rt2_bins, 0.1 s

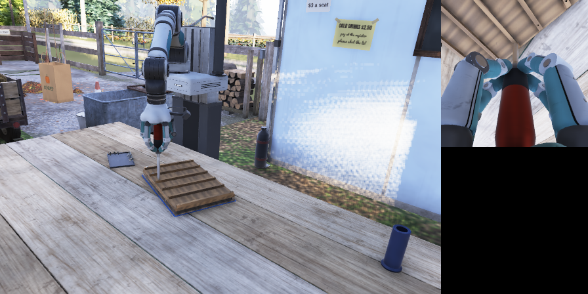R 571 478 919, -2 0 -100, 91 -41 -2, 21, tips 0 -19 145, 19 -6 145, 11 15 145, -10 14 145, -16 -6 146. Base. Camera 1209 1268 1293, -73 -59 -34, -65 76 5

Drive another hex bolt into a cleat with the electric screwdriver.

0 128 128 127 128 128 128 245 128 128 128 128 128 128 127 127 127 128 128 128 128 128 128 128 128 128
